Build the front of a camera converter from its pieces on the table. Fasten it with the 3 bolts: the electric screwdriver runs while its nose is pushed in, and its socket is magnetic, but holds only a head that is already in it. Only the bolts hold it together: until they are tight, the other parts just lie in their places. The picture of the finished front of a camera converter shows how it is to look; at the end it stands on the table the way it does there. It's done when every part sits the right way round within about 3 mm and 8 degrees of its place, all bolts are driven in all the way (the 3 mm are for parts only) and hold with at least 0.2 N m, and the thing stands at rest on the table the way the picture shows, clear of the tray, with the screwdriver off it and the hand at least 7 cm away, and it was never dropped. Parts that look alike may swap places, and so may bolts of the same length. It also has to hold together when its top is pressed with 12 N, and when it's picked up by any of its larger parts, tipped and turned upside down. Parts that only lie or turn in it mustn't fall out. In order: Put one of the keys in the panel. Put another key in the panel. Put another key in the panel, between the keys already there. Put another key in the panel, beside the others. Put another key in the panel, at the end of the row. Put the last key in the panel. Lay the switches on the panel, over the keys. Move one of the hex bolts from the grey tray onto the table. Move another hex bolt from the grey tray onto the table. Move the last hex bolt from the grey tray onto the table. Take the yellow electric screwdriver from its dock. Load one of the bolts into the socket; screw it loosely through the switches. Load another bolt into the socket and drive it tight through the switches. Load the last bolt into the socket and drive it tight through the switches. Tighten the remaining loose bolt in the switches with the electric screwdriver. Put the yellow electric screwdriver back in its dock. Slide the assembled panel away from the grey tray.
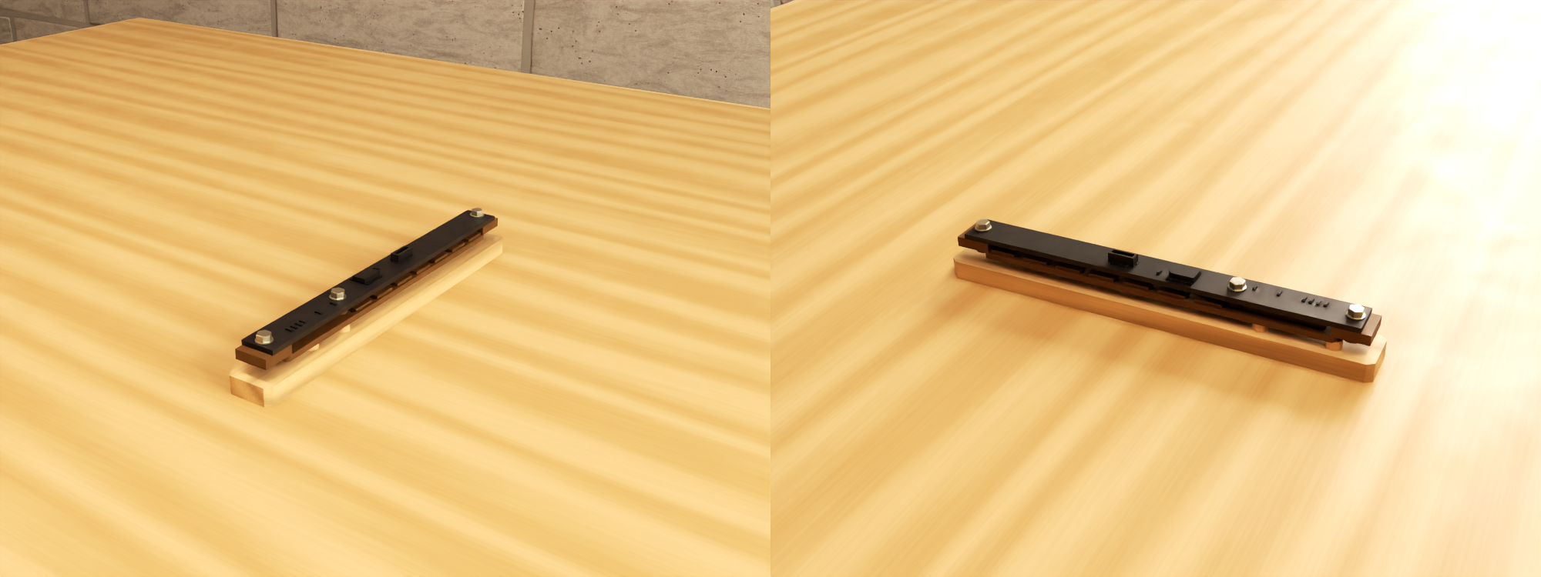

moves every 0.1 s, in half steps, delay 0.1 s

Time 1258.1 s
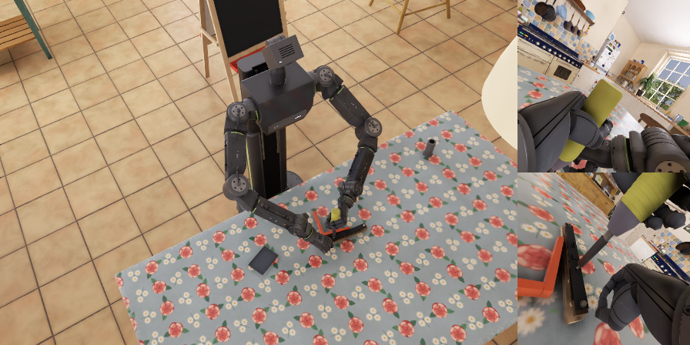C553 R543930468514599496594486468000t514534590i516542591m505538553r491536547l481535543e453856501 L543891476411521459460510591000t514461600i518457605m505466600r490462603l478458591e597871584

hold
Ll500502499
hold
hold
Lt505477486l501501500
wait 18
Lt504477487
Ll502502499
hold
hold
Ll501501499
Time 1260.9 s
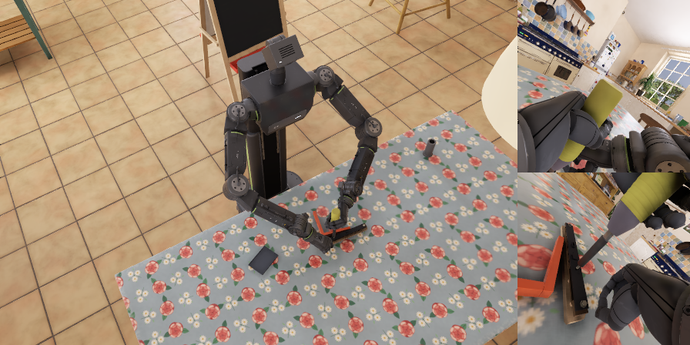C553 R543930468514599496594486468000t514534590i516542591m505538553r491536547l481535543e453856501 L543891476411521459460510591000t514461600i518457605m505466600r490462603l478458591e597871584

hold
Ll500501500
Lt505477486l499500500
hold
Ll501501500
hold
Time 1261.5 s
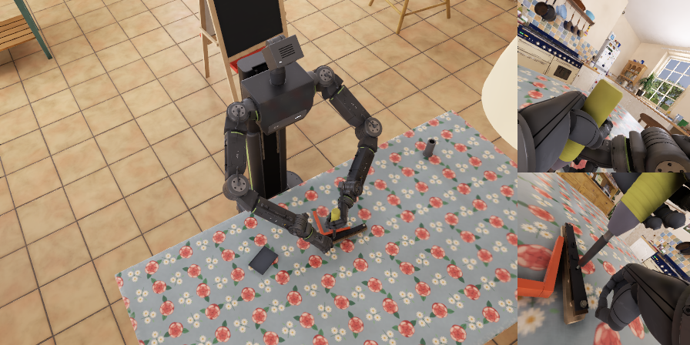C553 R543930468514599496594486468000t514534590i516542591m505538553r491536547l481535543e453856501 L543892476411521459460510591000t514461599i518457605m505466600r490462603l477458591e597871584

hold
hold
Ll501502499
hold
hold
Ll500501500
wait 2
Ll501502499
